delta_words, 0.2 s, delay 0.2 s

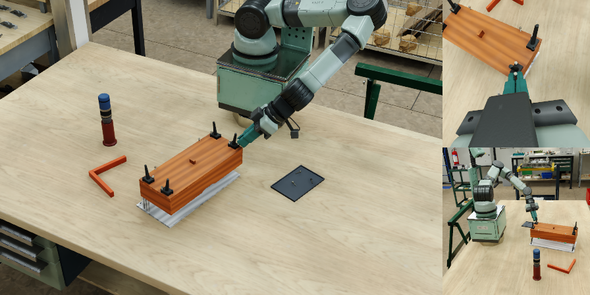R 67 1099 1477, -67 74 1, 3 2 100, 6. Camera 1239, 0 61 80, 100 0 0

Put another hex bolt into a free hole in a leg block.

R right 1 down 6 tipaway 0 close 6
